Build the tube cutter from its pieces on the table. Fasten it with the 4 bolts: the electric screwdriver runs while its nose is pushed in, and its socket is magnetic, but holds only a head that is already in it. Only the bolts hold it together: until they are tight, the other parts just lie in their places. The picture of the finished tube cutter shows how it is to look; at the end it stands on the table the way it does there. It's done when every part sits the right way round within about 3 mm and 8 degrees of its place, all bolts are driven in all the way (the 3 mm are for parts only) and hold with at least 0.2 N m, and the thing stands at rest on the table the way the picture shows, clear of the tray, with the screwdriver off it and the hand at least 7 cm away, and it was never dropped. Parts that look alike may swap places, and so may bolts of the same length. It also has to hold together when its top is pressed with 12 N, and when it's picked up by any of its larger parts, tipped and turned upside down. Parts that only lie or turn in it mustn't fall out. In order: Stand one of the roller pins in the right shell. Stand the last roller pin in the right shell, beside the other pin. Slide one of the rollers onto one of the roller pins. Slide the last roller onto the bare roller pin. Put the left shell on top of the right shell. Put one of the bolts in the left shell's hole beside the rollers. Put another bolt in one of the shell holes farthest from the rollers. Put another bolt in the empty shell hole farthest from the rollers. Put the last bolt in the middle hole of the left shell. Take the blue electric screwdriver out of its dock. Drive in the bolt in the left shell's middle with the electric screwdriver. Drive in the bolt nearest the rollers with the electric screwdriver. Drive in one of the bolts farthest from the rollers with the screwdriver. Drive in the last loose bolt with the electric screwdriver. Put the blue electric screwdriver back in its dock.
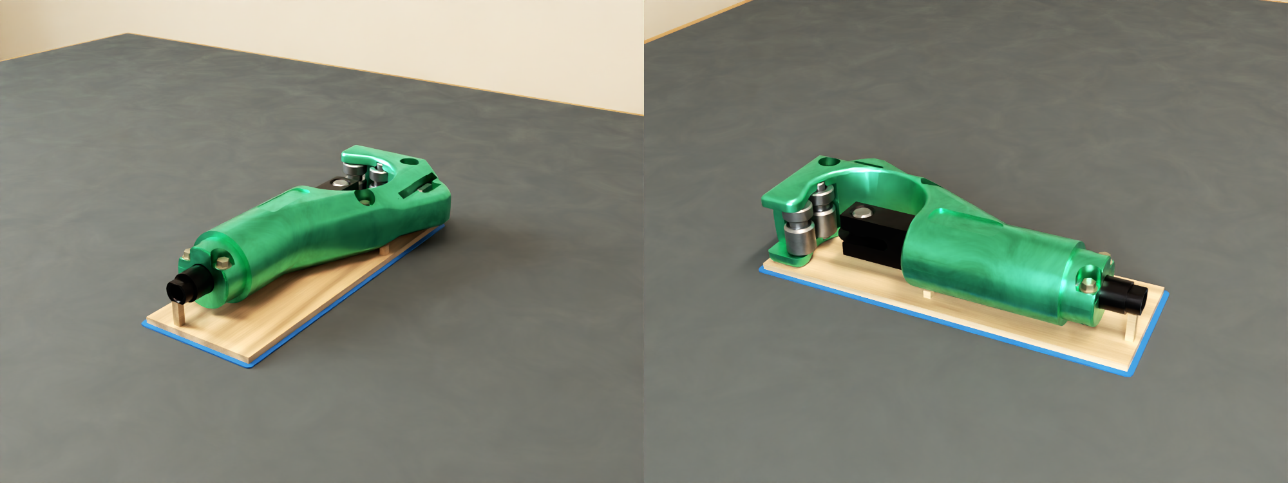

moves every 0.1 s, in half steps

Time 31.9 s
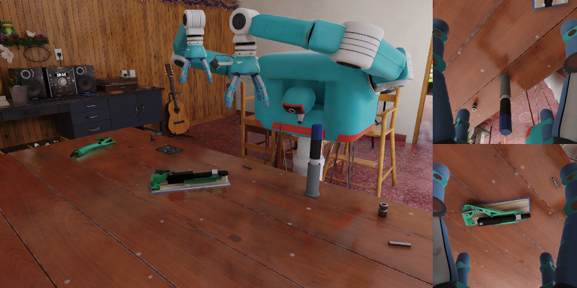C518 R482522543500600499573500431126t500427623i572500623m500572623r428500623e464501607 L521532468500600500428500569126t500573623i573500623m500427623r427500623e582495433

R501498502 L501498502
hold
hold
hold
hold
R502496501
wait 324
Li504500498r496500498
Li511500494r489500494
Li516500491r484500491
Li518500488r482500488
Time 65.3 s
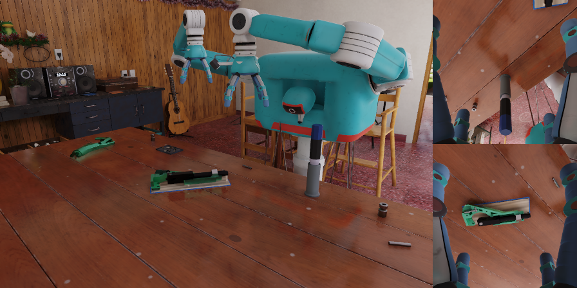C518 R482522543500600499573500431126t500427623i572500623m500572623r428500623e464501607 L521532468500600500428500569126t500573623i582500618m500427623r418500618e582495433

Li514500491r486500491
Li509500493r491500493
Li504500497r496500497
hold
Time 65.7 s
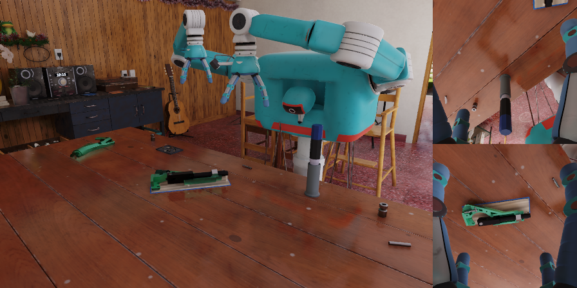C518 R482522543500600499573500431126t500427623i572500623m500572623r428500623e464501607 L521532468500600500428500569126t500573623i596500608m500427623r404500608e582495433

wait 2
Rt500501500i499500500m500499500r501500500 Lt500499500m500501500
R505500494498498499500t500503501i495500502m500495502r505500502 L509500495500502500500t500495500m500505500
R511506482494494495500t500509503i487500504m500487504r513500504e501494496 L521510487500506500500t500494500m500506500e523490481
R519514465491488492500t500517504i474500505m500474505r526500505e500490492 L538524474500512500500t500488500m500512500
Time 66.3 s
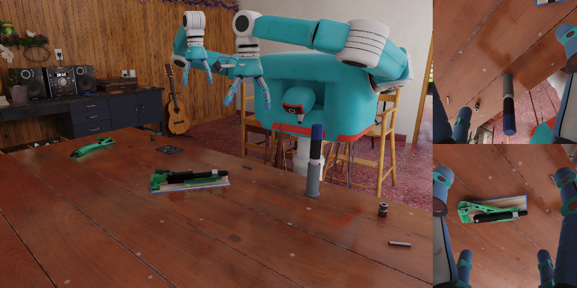C518 R483524540503600497575496434117t500434625i564500626m500564626r436500626e464500606 L524534466500600500430500571120t500567623i596500609m500433623r404500609e584494431

R527522450486482489500t500528503i459500501m500459501r541500501e495492485 L553534461500518500500t500489500m500511500
R533528440483478486500i466500499m500466499r534500499 L561544451500520500500t500492500m500511500
R536528437481478485500t500522497i468500492m500468492r532500492e486522467 L564548448500522500500t500495500m500511500
R537530435479478485500t500489497i514500496m500514496r486500496 L566550449500524500500t500496500m500511500
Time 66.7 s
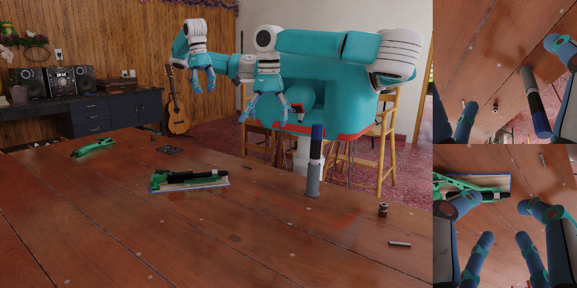C518 R490530527515598486583480448047t500463626i523500624m500523624r477500624e461502600 L537545455500600500442500582095t500556624i596500609m500447623r404500609e597500420

R537528435480476487500t500487496i524500498m500524498r476500498 L566548449500524500500t500495500m500511500
R539528434478476488500t500490497i524500499m500524499r476500499 L568548449500522500500t500493500m500511497
R539528434476478488500t500499498i511500499m500511499r489500499 L571548450500522500500t500492500m500512493
R540528436476478488500t500501499i505500499m500505499r495500499 L569550451500522500500t500492500m500512490
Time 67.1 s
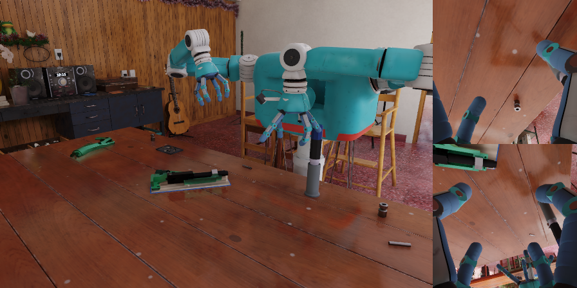C518 R499537512527592473588465468085t500450623i548500623m500548623r452500623e459511590 L552556444500600500458500591071t500547624i596500609m500462619r404500609e615507411

R539530434476480488500t500501500i499500500m500499500r501500500 L565550452500522500500t500492498m500512491
R537532433476480490500t500502500 L566550449499522498500t500492495m500511494
R535530434474480491500t500511500i485500499m500485499r515500499 L566548449499522498500t500491492m500510497
R537530435472480491500t500519498i474500495m500474495r526500495 L569548451500522500500t500489490m500510499
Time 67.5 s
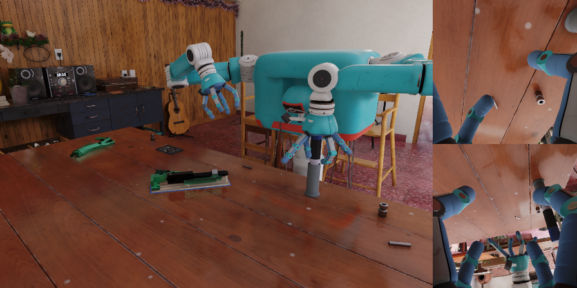C518 R508544497540584462588454490070t500457623i540500623m500540623r459500623e458522580 L567568432500600500474500596047t500536617i596500609m500475611r404500609e633513408

R538532437473480493500t500529492i461500486m500461486r539500486 L571546450500522500500t500489493m500506500
R536530437473482493500t500526492i468500487m500468487r532500487 L570548448500524500500t500491496m500505500
R534526440475484493500t500495503i511500505m500511505r489500505 L568550449500524500500t500494499m500504500
R528520452480488495500t500485506i524500510m500524510r476500510 L567552451500522500500t500495499
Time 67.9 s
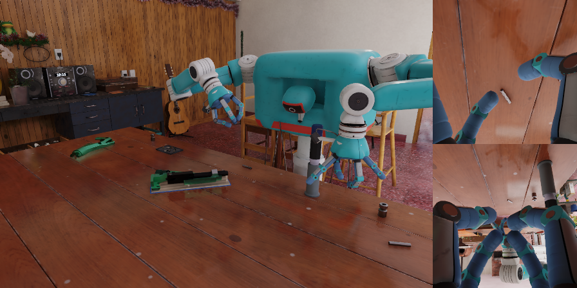C518 R515551483550573453585449511031t500475621i519500619m500519619r481500619e461534571 L582580421500600500491500600030t500525612i596500609m500482611r404500609e651515409

R520512467485492498500 L568552453500522500500t500496500
R512506484491496498500t500494501 L569550453498522501500t500493500
R505500494 L569548451498522501500t500495500
L569548451500522500500t500500499m500501499
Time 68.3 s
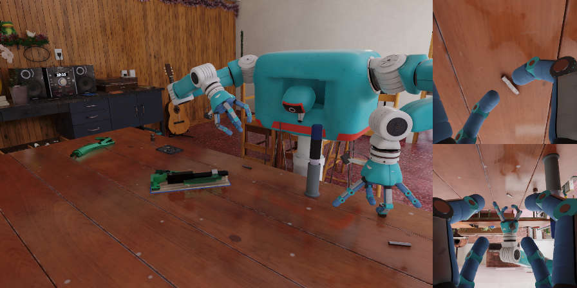C518 R517553479552570451585449516057t500465623i535500623m500535623r465500623e462538568 L597592410500600500508500600022t500518611i596500609m500483611r404500609e665516413

L567546451500522500500t500498498i499500501m500505497r501500501
L553542461500518500500t500495497i495500504m500510495r505500504e526494511
L534538475500512500500t500493496m500512493
L518532484498508499500t500500501i501500499m500496502r499500499
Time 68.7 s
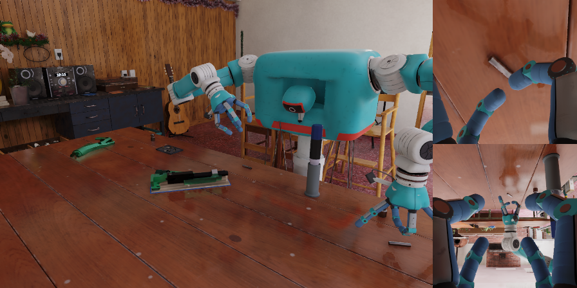C518 R517552479552570451585449516058t500464623i536500623m500536623r464500623e462538569 L607602402500600500520500598008t500514608i592500612m500492606r408500612e671515415

L507528494t500502503i504500497
L501518498500500500500t500503503r496500497
L500506500
hold
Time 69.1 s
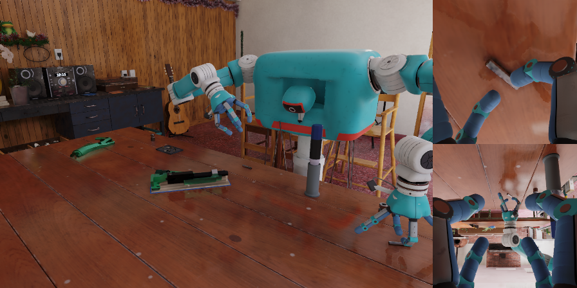C518 R517553479552570451585449516058t500464623i536500623m500536623r464500623e462538569 L608606402500600500521500598020t500517611i597500608m500484611r403500608e671518415

hold
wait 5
L501500502
L500504500
L500506500
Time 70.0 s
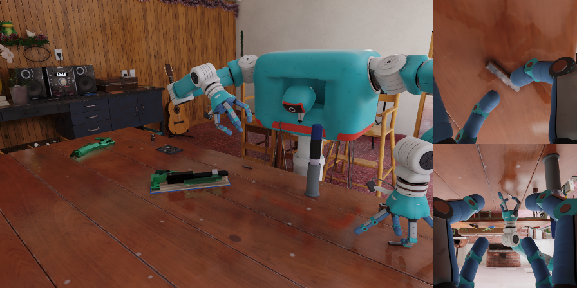C518 R517552479552570451585449516058t500464623i536500623m500536623r464500623e462538569 L607606402500600500521500598020t500517611i597500608m500483611r404500608e670518415

L500506500
L502506501
L502506501
L500506500
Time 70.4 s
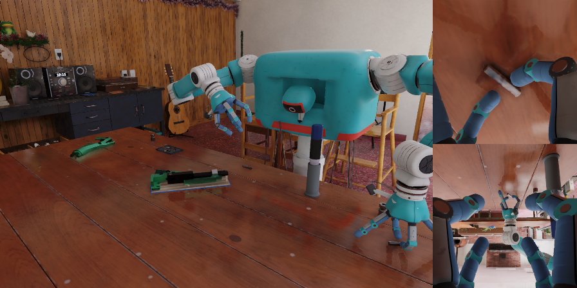C518 R517552479552570451585449516058t500464623i536500623m500536623r464500623e462538569 L608608402500600500521500598020t500517611i597500608m500483611r404500608e670520415

L498506501
L499506502
L501504502
L502502499
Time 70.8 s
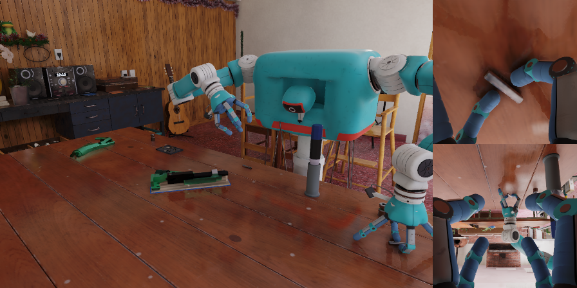C518 R517553479552570451585449516058t500464623i536500623m500536623r464500623e462538569 L607610402500600500521500598020t500517611i597500608m500483611r404500608e669521415

L502502499
L501498502
hold
Lm500500501
L502496499t500500501
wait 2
Lt500498500m500501500
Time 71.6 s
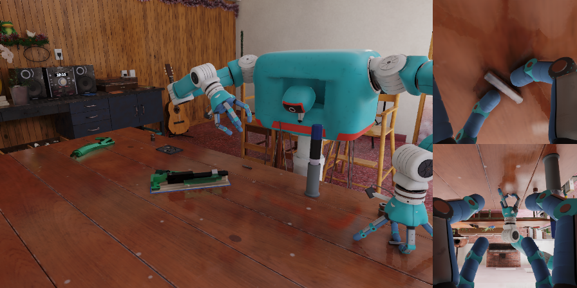C518 R517553479552570451585449516058t500464623i536500623m500536623r464500623e462538569 L607610402500600500521500598019t500517611i597500608m500484611r404500608e669521415

Lt500495500m500505500
L500500500
Lt500495500m500505500
Lt500496500m500505500
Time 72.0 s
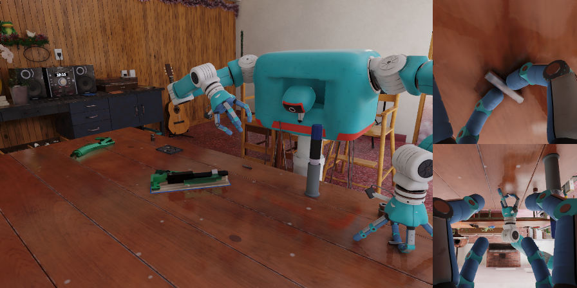C518 R517552479552570451585449516058t500464623i536500623m500536623r464500623e462538569 L607611402500600500521500598009t500511611i597500608m500488611r404500608e669521415

Lt500496500m500505500
Lt500495500m500505500
Lt500499499m500502498
Lt500498497i498500502m500505496r502500502
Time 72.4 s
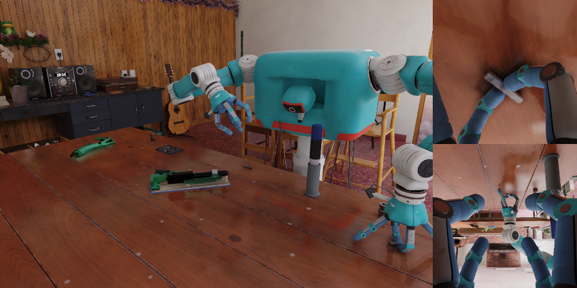C518 R517553479552570451585449516058t500464623i536500623m500536623r464500623e462538569 L607610402500600500521500598005t500509611i596500608m500490611r404500608e669521415

Lt500496495i495500504m500508493r505500504
L502498501t500496497i494500505m500508495r507500505
L501494502i495500504r505500504
L501488502i495500504r505500504
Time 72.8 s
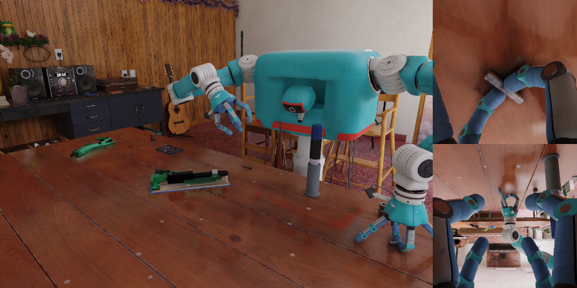C518 R517552479552570451585449516058t500464623i536500623m500536623r464500623e462538569 L607610402500600500521500598004t500509610i592500612m500492610r408500612e669521415

L500484500t500495497i495500504r505500504
L500480500i495500504r505500504
L501478502i494500504r506500504
L500478500i496500503r506500504
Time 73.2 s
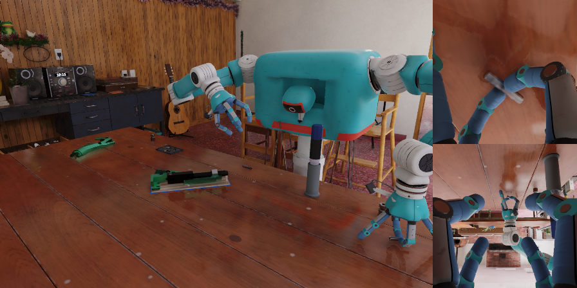C518 R517552479552570451585449516058t500464623i536500623m500536623r464500623e462538569 L607607402500600500521500598004t500508610i586500617m500491610r415500617e670519415

L500484500r503500502
L502490499i498500501r503500502
Li499500500r502500501
L501494502r501500500
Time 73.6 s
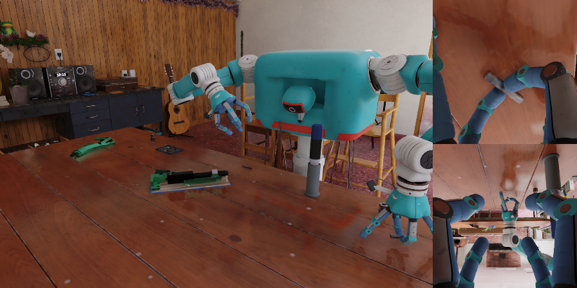C518 R517552479552570451585449516058t500464623i536500623m500536623r464500623e462538569 L607605401500600500521500598003t500508610i583500618m500491610r418500620e671518415

Li498500501
Li495500503r502500501
Lr504500502
hold
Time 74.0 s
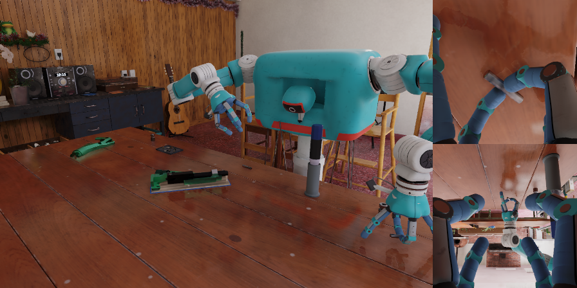C518 R517553479552570451585449516058t500464623i536500623m500536623r464500623e462538569 L607605402500600500521500598003t500508610i579500621m500491610r421500621e671518415

hold
Lr502500501
Lr502500501
L500482500
L501464502
L492446509501504502500
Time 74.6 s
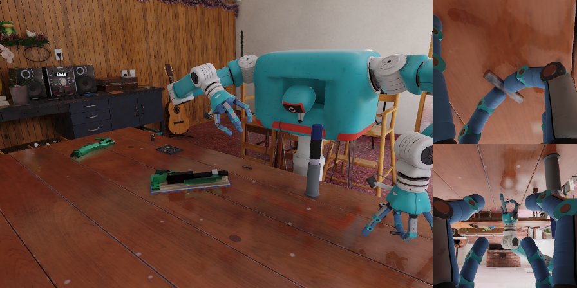C518 R517553479552570451585449516058t500464623i536500623m500536623r464500623e462538569 L607602402500600500521500598003t500508610i578500621m500491610r424500622e671516415

L482438516503506503500
L462448532507510508500r501500500
L441464549510514512500
L431476558512516513500
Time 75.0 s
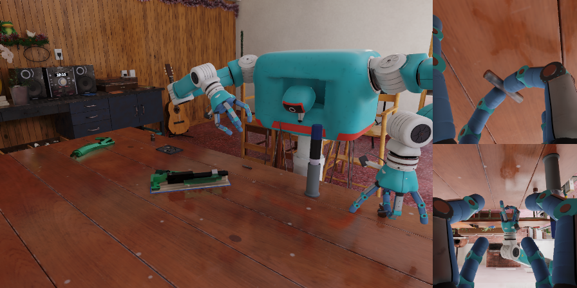C518 R517552479552570451585449516058t500464623i536500623m500536623r464500623e462538569 L601592407496600503527498596003t500508610i578500621m500491610r424500622e670514415

L428480559512516513500m500508495
L428480561510518514500
L431482562509518516500e458516485
Re500500500 L431482562509518516500
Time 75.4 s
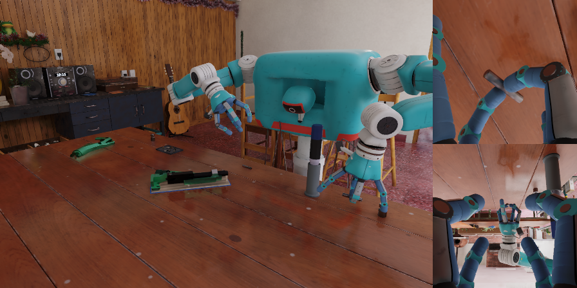C518 R517553479551570451585449516058t500464623i536500623m500536623r464500623e462538568 L582588422485598514541494591003t500508610i578500621m500492611r425500622e661518411

L427480563511518516500e451520489
L426476561509516518500
L429482565509516516500
L428478561507516517500
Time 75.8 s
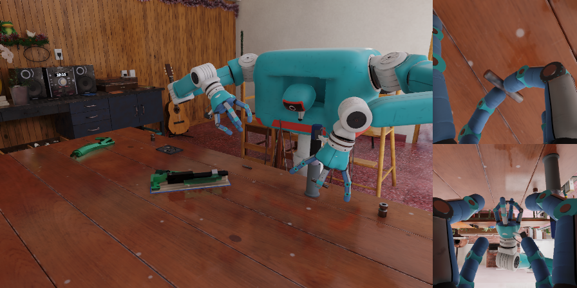C518 R517553479552570451585449516058t500464623i536500623m500536623r464500623e463537569 L566584436476594523554493584003t500508610i578500621m500492611r425500622e649523409

L426478561508516519500
L428478561506516519500
L426480561506516519500
L431486558511514522500
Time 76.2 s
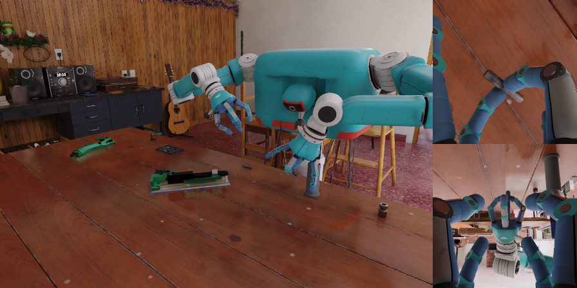C518 R517552479552570451585449516058t500464623i536500623m500536623r464500623e463537569 L549580450467589531564497576003t500508610i578500621m500492611r425500622e635528409

R502498499 L440494551516510527500
R511504495 L457502540519506528500e490538507
R519512486 L472508527520504525500
R526526476 L486508515516502520500
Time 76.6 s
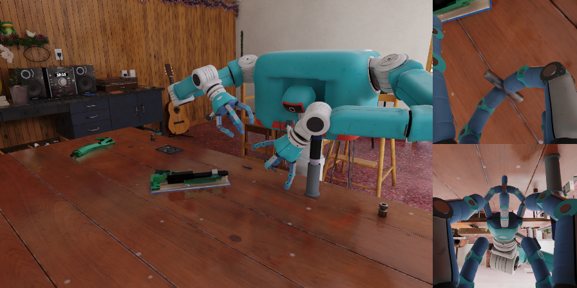C518 R519555478552570451585449516058t500464623i536500623m500536623r464500623e463539567 L538581459453576545569500572003t500508610i578500621m500492611r425500622e632537411

R534536465498500501500 L494504508510500514500
R539546462 L499502504506500507500
R541552461
R541554463
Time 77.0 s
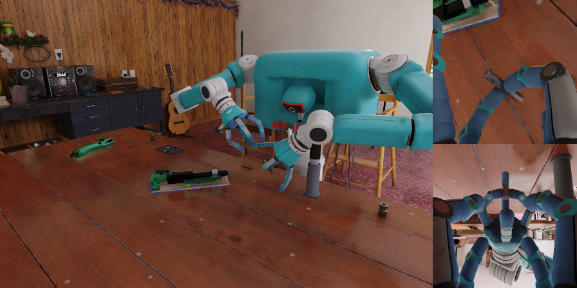C518 R527565469552570450585449517058t500464623i536500623m500536623r464500623e468545558 L537582460449570549569500572003t500508610i578500621m500492611r425500622e634540412

R538548468
R531536476 L501496502
R521522486
R511510495
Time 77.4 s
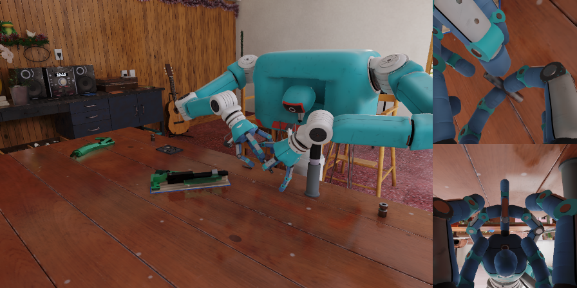C518 R534574463552570450585449517058t500464623i536500623m500536623r464500623e473550552 L537582460449570549569500572003t500508610i578500621m500492611r425500622e634540412

hold
hold
hold
hold
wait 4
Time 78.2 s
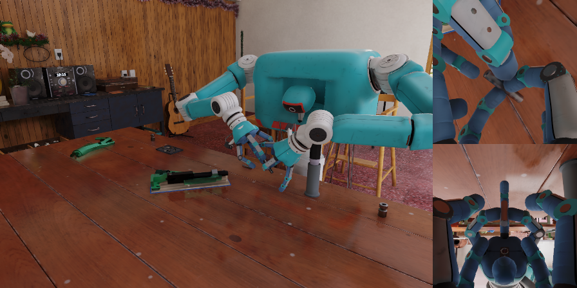C518 R534574463552570450585449517058t500464623i536500623m500536623r464500623e473551552 L537582460449570549569500572003t500508610i578500621m500492611r425500622e634540412

hold
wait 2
R502498499
R505504496
R507508494
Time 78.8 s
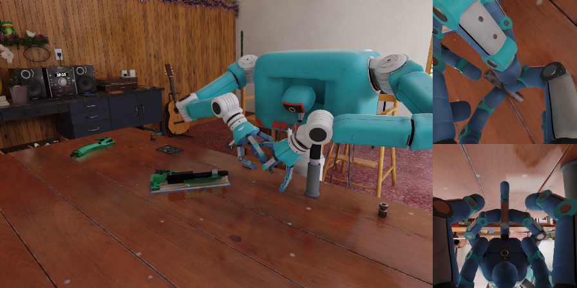C518 R535575463552570450585449517058t500464623i536500623m500536623r464500623e473551552 L537582460449570549569500572003t500508610i578500621m500492611r425500622e634540412

R508510491
R507506494
hold
hold
Rt500504500i495500500m500495500r505500500
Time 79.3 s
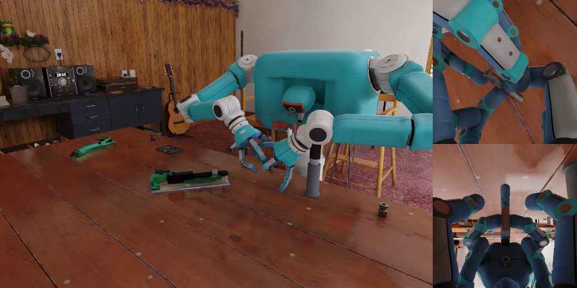C518 R536577461552570450585449517058t500465623i536500623m500536623r464500623e475552551 L537582460449570549569500572003t500508610i578500621m500492611r425500622e634540412

Rt500505500
Rt500505500i495500500m500495500r505500500
Rt500505500i495500500m500494500r506500500
Rt500505500i495500500m500495500r505500500
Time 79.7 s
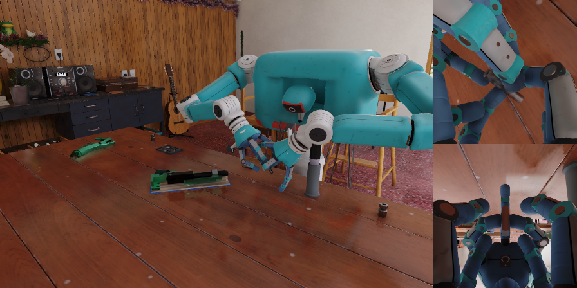C518 R536577461552570450585449517044t500471623i529500623m500529623r471500623e475552551 L537582460449570549569500572003t500508610i578500621m500492611r425500622e634540412

Rt500505500i495500500m500494500r506500500
Rt500505500i494500500m500494500r506500500
Rt500505500i494500500m500494500r506500500
Rt500505500i494500500m500494500r506500500
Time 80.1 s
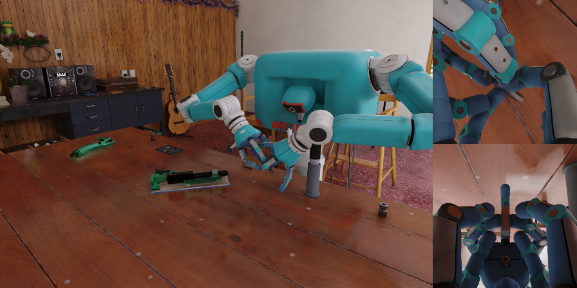C518 R536577461552570450585449517031t500478623i523500623m500522623r478500623e475552551 L537582460449570549569500572003t500508610i578500621m500492611r425500622e634540412

Rt500505500i494500500m500494500r506500500
Rt500505500i494500500m500494500r506500500
Rt500505500i494500500m500494500r506500500
Rt500505500i494500500m500494500r507500500 Lm500508494
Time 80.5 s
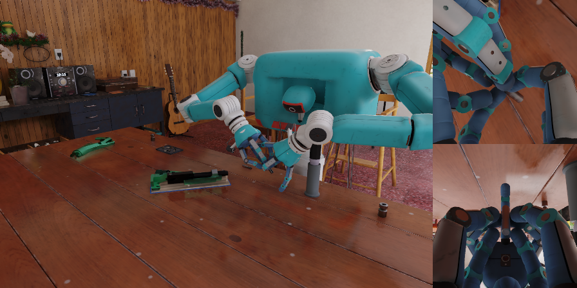C518 R536577461552570450585449517019t500484623i516500624m500517624r483500624e475552551 L537582460449570549569500572003t500508610i578500621m500492611r425500622e634540412

Rt500505500i494500499m500493499r507500499
Rt500505500i494500500m500493499r508500499
Rt500505500i494500500m500493499r508500499
Rt500505500i494500500m500493499r507500499
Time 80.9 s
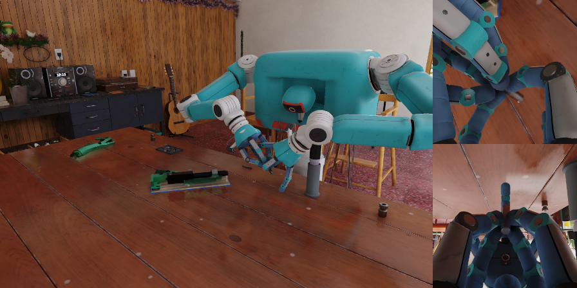C518 R535577461552570450585449517007t500490623i511500624m500511624r489500625e474552551 L537582460449570549569500572003t500508610i578500621m500492611r425500622e634540412

Rt500505500i499500499m500493499r508500499
Rt500502499i495500498m500496498r504500498
Rt500505497i490500495m500491495r509500495
Rt500508494i485500491m500486491r513500491
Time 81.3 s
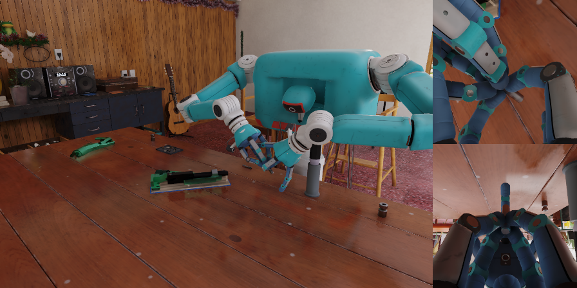C518 R535577461552570450585449517005t500491623i510500624m500510624r492500624e474552551 L537582460449570549569500572003t500508610i578500621m500492611r425500622e634540412

Ri486500492r513500492
Rr512500493
Rt500507496
hold
Lt500498498m500504497
Lt500500501m500501500
